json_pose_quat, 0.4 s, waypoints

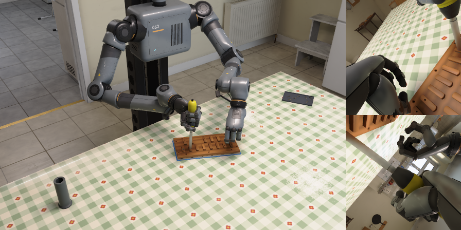R 641 -208 178, 84 -54 -4, 54 84 -4, 0, tips 38 57 105, 24 36 71, 6 35 70, -12 32 64. L 675 -40 69, 0 0 -100, -72 69 0, 1, tips 17 -34 107, 25 -59 109, 6 -44 75, -13 -40 66. Base. Camera 1553 -824 950, -72 43 -55, 52 86 -2
{"right": {"position": [0.641, -0.208, 0.178], "rotation": [0.660, 0.191, 0.696, -0.209], "gripper": 0.000, "thumb": [0.038, 0.057, 0.105], "index": [0.024, 0.036, 0.071], "middle": [0.006, 0.035, 0.070], "ring": [-0.012, 0.032, 0.064]}, "left": {"position": [0.675, -0.040, 0.069], "rotation": [0.001, 0.391, -0.921, 0.002], "gripper": 0.001, "thumb": [0.017, -0.034, 0.107], "index": [0.025, -0.059, 0.109], "middle": [0.006, -0.044, 0.075], "ring": [-0.013, -0.040, 0.066]}, "base": [0.000, 0.000, 0.000]}

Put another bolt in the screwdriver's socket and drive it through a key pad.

{"right": {"position": [0.641, -0.208, 0.173], "rotation": [0.660, 0.192, 0.696, -0.209], "thumb": [0.037, 0.062, 0.103], "index": [0.025, 0.043, 0.057], "middle": [0.007, 0.045, 0.058], "ring": [-0.013, 0.043, 0.053]}, "left": {"position": [0.676, -0.040, 0.068], "thumb": [0.018, -0.034, 0.107]}}
